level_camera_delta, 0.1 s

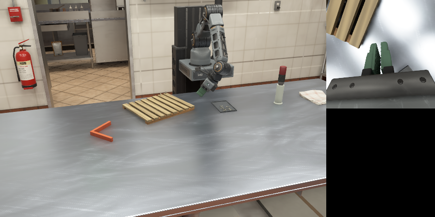R 198 559 1510, -55 81 20, 35 0 94, 6. Base. Camera 638, -1 40 92, 100 2 0

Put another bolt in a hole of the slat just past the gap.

R447498500494512486494 B500500500
